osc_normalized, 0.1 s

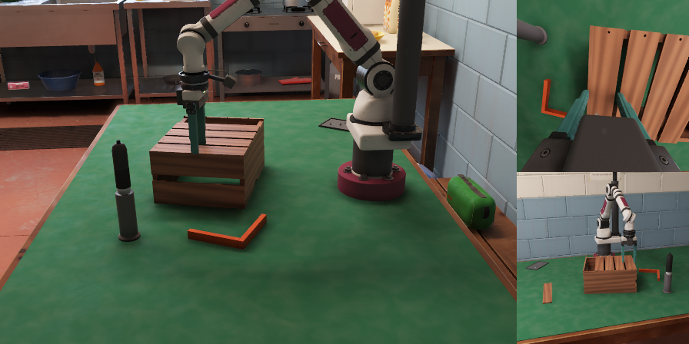R 431 49 910, 0 0 -100, -21 -98 0, 53. Camera 329 1348 1376, -3 -92 -39, -100 4 -2

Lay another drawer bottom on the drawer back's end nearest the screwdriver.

[0.000, 0.000, 0.025, 0.000, 0.000, 0.000, -0.52]
